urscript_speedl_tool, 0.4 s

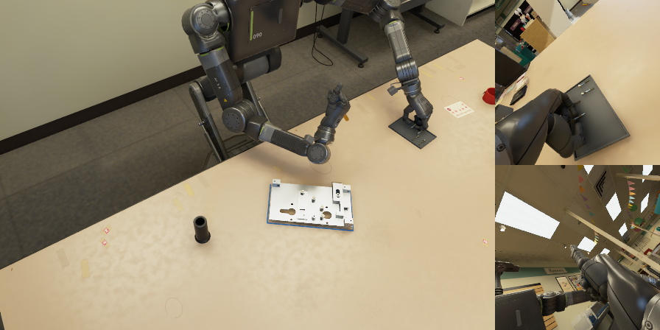R 259 801 1001, -23 -40 88, 80 -60 -6, 0, tips 67 94 79, 21 38 75, 5 33 71, -11 28 66, -28 40 74. L 626 1059 1071, 0 100 -1, -65 1 76, 5, tips 18 -32 106, 18 -61 107, 7 -43 74, -10 -40 66, -22 -39 59. Base. Camera 1057, 0 77 64, 100 0 0

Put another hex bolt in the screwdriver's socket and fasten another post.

speedl(in_tool([0.000, 0.000, 0.000, 0.00, 0.00, 0.00]), a=5) # right
rq_move(255) # right
set_thumb([0.000, 0.000, 0.000]) # right
set_index([0.000, 0.000, 0.000]) # right
set_middle([0.000, 0.000, 0.000]) # right
set_ring([0.000, 0.000, 0.000]) # right
set_little([0.000, 0.000, 0.000]) # right
speedl(in_tool([-0.001, 0.001, -0.004, 0.00, 0.00, 0.00]), a=5) # left
rq_move(254) # left
set_thumb([0.000, -0.014, -0.001]) # left
set_index([0.001, 0.010, 0.001]) # left
set_middle([0.000, 0.000, 0.000]) # left
set_ring([0.000, 0.000, 0.000]) # left
set_little([0.000, 0.000, 0.000]) # left
set_base([0.000, 0.000, 0.000])
